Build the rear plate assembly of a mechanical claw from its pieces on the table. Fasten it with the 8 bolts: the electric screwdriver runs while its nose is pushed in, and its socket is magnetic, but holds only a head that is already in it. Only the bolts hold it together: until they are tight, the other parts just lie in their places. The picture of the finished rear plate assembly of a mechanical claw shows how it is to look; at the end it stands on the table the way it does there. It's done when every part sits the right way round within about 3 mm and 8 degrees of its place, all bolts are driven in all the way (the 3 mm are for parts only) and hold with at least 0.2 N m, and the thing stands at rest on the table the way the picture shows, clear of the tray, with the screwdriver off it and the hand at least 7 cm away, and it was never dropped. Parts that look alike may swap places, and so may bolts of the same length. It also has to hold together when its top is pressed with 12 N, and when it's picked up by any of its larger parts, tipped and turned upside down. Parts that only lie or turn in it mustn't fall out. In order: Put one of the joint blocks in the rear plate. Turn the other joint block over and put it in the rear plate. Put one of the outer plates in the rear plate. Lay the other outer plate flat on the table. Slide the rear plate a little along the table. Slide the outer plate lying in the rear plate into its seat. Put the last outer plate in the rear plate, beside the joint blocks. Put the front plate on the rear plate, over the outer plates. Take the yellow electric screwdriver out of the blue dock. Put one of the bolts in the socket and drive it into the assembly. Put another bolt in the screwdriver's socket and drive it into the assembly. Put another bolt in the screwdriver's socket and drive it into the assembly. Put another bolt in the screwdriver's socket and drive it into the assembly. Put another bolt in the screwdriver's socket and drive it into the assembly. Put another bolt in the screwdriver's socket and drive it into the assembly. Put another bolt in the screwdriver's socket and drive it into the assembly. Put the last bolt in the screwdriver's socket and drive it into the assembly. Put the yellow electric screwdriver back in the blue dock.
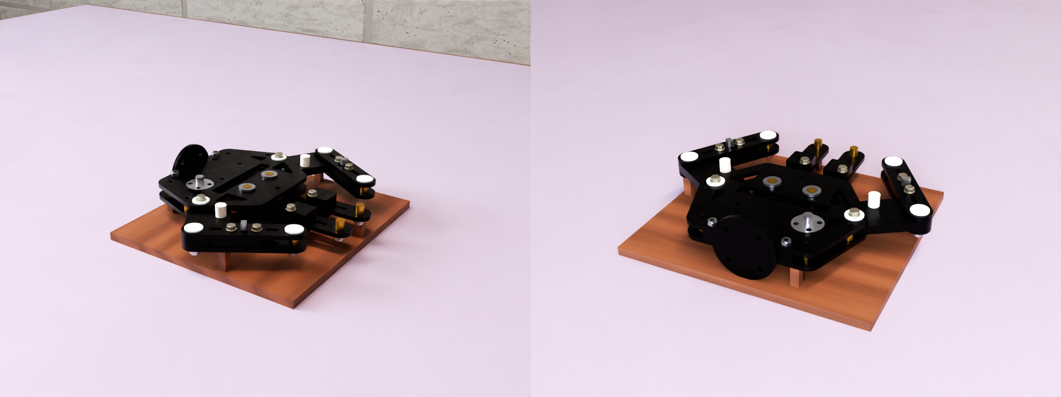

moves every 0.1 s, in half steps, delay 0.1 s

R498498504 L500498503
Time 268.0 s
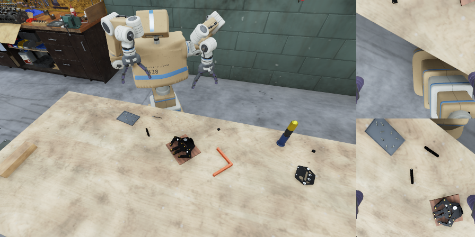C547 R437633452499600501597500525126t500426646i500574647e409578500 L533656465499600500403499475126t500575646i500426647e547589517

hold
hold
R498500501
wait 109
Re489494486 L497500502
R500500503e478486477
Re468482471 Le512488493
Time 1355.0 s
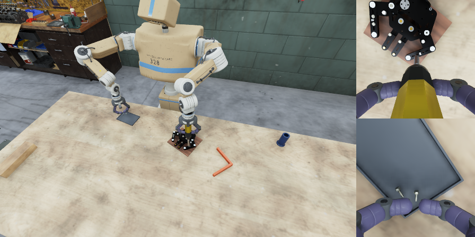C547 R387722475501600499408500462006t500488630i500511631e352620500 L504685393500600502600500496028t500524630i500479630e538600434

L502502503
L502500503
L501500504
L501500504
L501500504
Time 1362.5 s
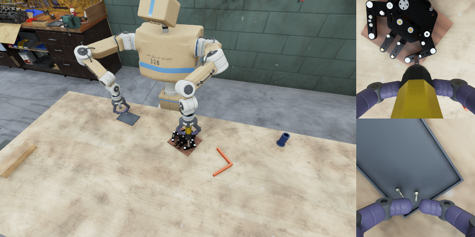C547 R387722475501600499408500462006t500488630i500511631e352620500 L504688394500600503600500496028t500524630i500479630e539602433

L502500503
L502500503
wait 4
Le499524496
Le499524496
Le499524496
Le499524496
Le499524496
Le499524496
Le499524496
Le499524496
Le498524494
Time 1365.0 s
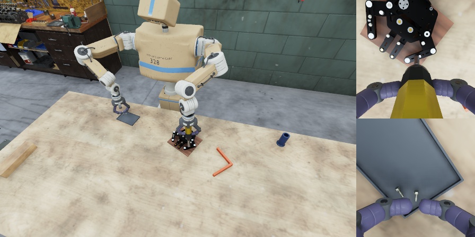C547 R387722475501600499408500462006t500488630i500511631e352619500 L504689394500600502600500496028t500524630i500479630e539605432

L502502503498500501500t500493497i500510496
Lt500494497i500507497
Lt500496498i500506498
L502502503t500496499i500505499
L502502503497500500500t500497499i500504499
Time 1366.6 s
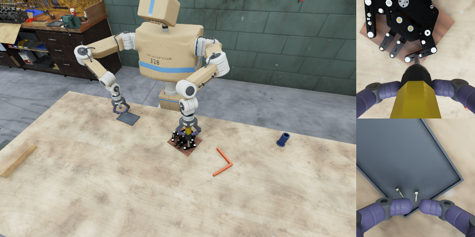C547 R387722475501600499408500462006t500488630i500511631e352619500 L505689394499600500600501496030t500525629i500478630e541605432

hold
hold
L502500503t500497500i500504499
Lt500493497i500511495
Lt500487494i500519490
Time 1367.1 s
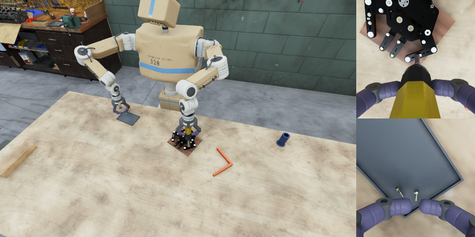C547 R387722475501600499408500462006t500488630i500511631e352620500 L504689394499600500600501496029t500524629i500478629e542609432

L502502503t500484492i500524486
L502502503t500484493i500524487
L502504503
hold
hold
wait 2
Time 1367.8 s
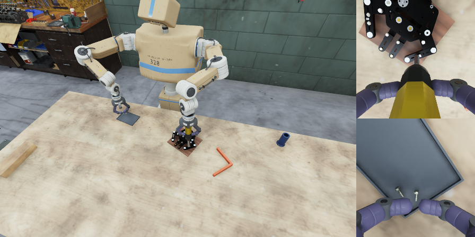C547 R387722475501600499408500462006t500488630i500511631e352620500 L505690394500600500600500496028t500523629i500478629e542609432

hold
hold
hold
hold
L501504504
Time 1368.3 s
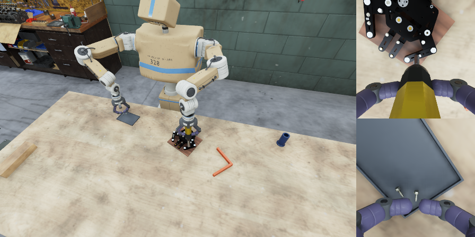C547 R387722475501600499408500462006t500488630i500511631e352620500 L505690394500600500600500496028t500523629i500478629e542609432

hold
L502502503
hold
L501502502
hold
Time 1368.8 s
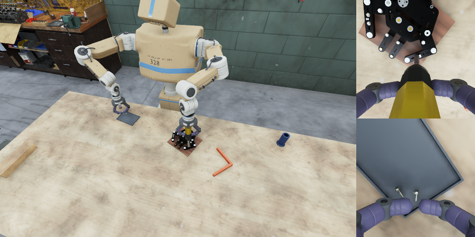C547 R387722475501600499408500462006t500488630i500511631e352620500 L505690394500600500600500496028t500523629i500478629e542609432

hold
hold
hold
Le495518496
hold
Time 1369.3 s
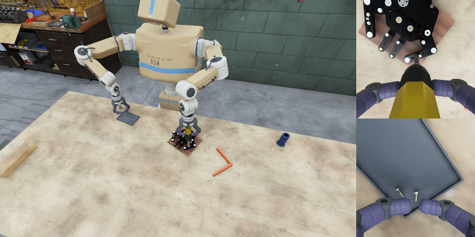C547 R387722475501600499408500462006t500488630i500511631e352619500 L504690394500600500600500496028t500523629i500478629e541610431

hold
hold
hold
hold
L502502503
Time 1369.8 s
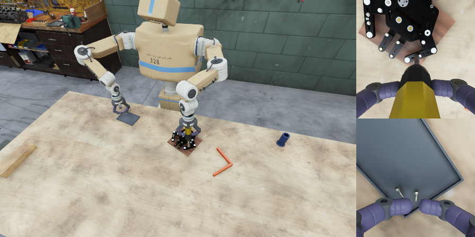C547 R387722475501600499408500462006t500488630i500511631e352619499 L504690394500600500600500496028t500523629i500478629e541611431

hold
hold
hold
L501502504
hold
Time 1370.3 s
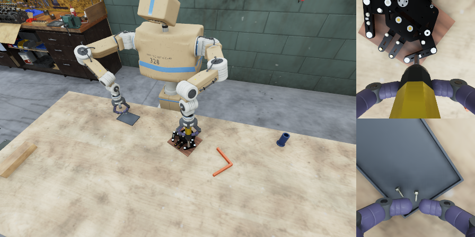C547 R387722475501600499408500462006t500488630i500511631e352619500 L505690394500600500600500496028t500523629i500478629e542611431

hold
L501502502
hold
hold
hold
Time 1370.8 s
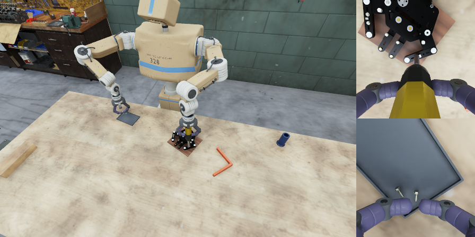C547 R387722475501600499408500462006t500488630i500511631e352619500 L505691394500600500600500496028t500523629i500478629e542611431

Li500524486
hold
hold
hold
hold
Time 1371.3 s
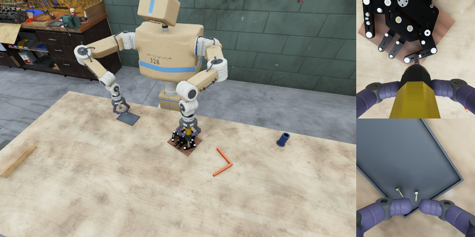C547 R387722475501600499408500462006t500488630i500511631e352619499 L505691394500600500600500496028t500523629i500478629e542611431

L501502504
hold
hold
hold
L501502502
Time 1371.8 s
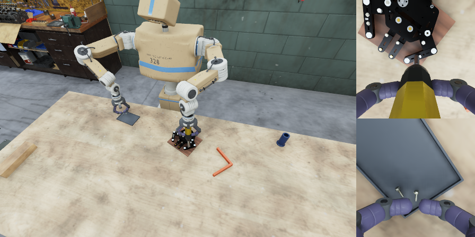C547 R387722475501600499408500462006t500488630i500511631e352619499 L505691394500600500600500496028t500523629i500478629e542611431

hold
hold
L501502504
hold
hold
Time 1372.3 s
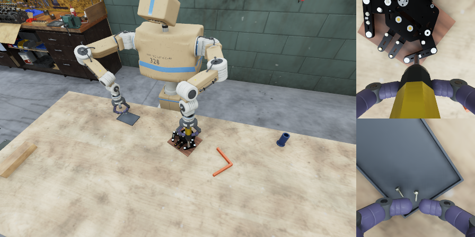C547 R387722475501600499408500462006t500488630i500511631e352619499 L505691394500600500600500497028t500523629i500478629e542611431

hold
hold
hold
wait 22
L502500503
L502496503
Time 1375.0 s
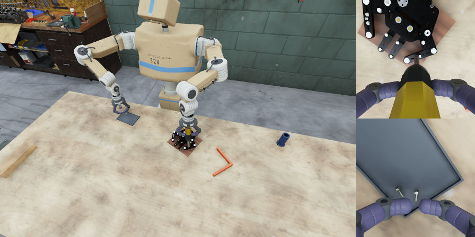C547 R387722475501600499408500462006t500488630i500511631e352619499 L505691394500600500600500496028t500523629i500478629e542611431

L500492507497500500500e503492500
L498492511492500499500
L498494521483500498500e527486502
L497496530473500498500e535482504
L496498535468500497500e528482504
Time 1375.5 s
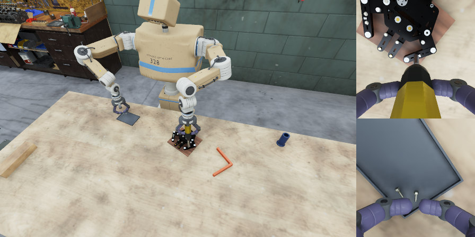C547 R387722475501600499408500462006t500488630i500511631e352619500 L504690397502599488600498497028t500523630i500479630e548608432

L496500538468500497500e510482503
L495502536470500497500e495480504
L496504531476500498500e484482502
L497500522483500498500e481486502
L498498514487502500500e481486502
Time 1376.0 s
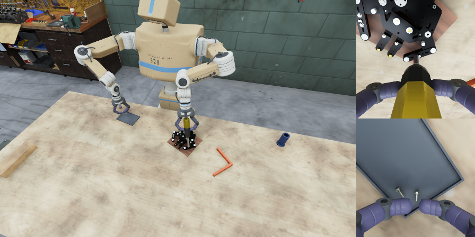C547 R387722475501600499408500462006t500488630i500511631e352619500 L503691404505593464600494498028t500523630i500479630e547603433

L500494510
L500488507497500500500e491484504
L501484504
L501480504e492480506
hold
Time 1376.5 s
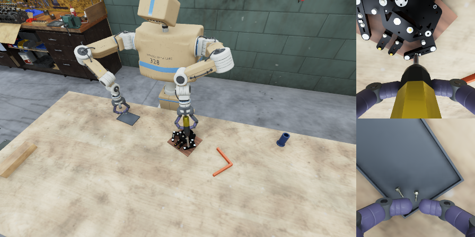C547 R387722475501600499408500462006t500488630i500511631e352619500 L503689405505592461600493498028t500523630i500479630e546599434

L502490503
hold
hold
hold
hold
hold
hold
hold
hold
hold
hold
hold
hold
hold
hold
hold
hold
hold
hold
hold
hold
hold
hold
hold
hold
hold
hold
hold
hold
hold
hold
hold
hold
hold
hold
hold
hold
hold
hold
Li500524486
hold
hold
hold
hold
hold
hold
hold
hold
hold
hold
hold
hold
hold
hold
hold
hold
Lt500484491
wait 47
Li500524487
hold
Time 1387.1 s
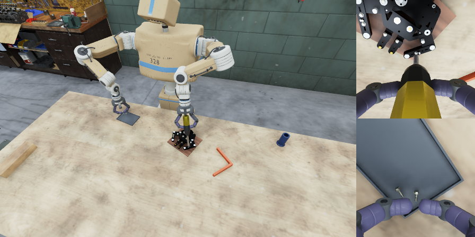C547 R387722475501600499408500462006t500488630i500511631e352619500 L503689405505592461600493498028t500523630i500479630e546598434

hold
hold
hold
Li500524486
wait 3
R500502503t500505501i500495500
R498510504
R498514507t500505500i500495500
R498514504t500500499i500499499
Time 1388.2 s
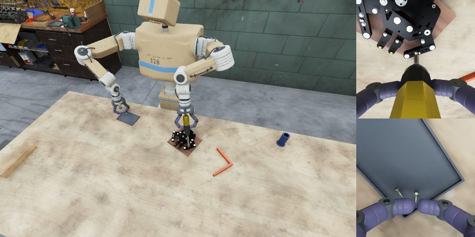C547 R387724475501600499408500462000t500492631i500508631e352621500 L503689405505592461600493498028t500523630i500479630e546598434

R500510500t500502498i500495497
R503504498t500504497i500492495
R505498496
R505498494i500495498
R506498491i500495497
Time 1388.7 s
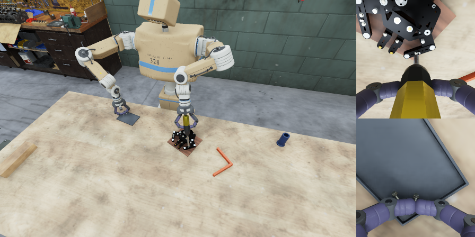C547 R387726475501600499408500462000t500493629i500505630e353622499 L503689405505592461600493498028t500523630i500479630e546598434

R507496490t500504498i500494497
R507496490
R504498489
R504498489
R506498491
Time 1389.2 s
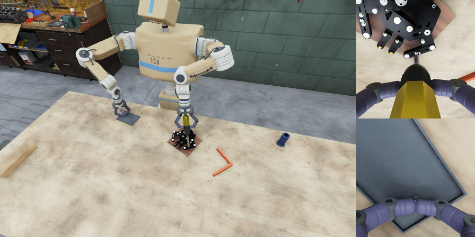C547 R388726471501600499408500462000t500493629i500505630e355622497 L503689405505592461600493498028t500523630i500479630e546598434

R507498492
R505498494
R503494498
R500486500
R501480502t500503498i500495497
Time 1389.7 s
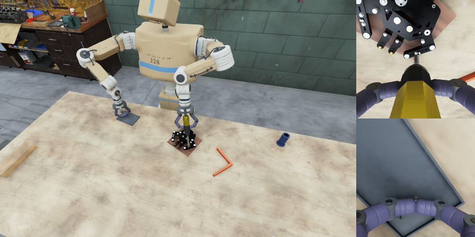C547 R389726469501600499408500462000t500493629i500505630e356622495 L503689405505592461600493498028t500523630i500479630e546598434

R501480502t500500499i500499499
R501482502t500496500i500504500
Rt500495501i500506501
hold
hold
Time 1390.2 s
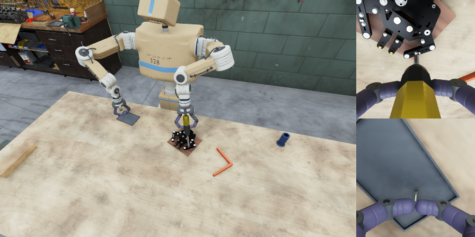C547 R389722469501600499408500462004t500489630i500509630e355620496 L503689405505592461600493498028t500523630i500479630e546598434

hold
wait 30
R500498503
R500508503
R500520503
R501520502
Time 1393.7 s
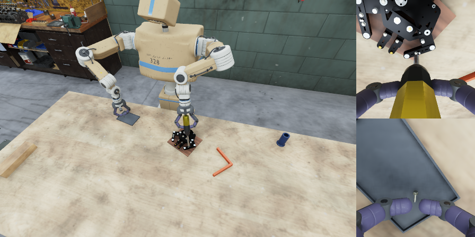C547 R389725469501600499408500462006t500488630i500511631e355621496 L503689405505592461600493498028t500523630i500479630e546598434

R501516502
hold
L501496504
hold
hold
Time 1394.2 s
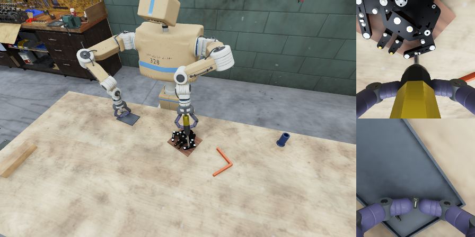C547 R389727469501600499408500462006t500488630i500511631e356623495 L503689405505592461600494498028t500523630i500479630e546598434

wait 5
R501500502
Rt500501500i500499500
R500502503t500503499i500496498
Rt500505498i500493497
Rt500504498i500494497
R500500500t500503499i500496498
Rt500501500i500499500
R501500502t500500501i500500501
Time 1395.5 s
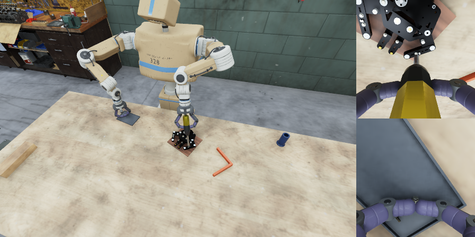C547 R389727469501600499408500462000t500492628i500507629e356623495 L503689405505592461600493498028t500523630i500479630e545598434

Ri500501501
Rt500499501
hold
hold
R501502502t500501500i500498499
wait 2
R500500503i500497499
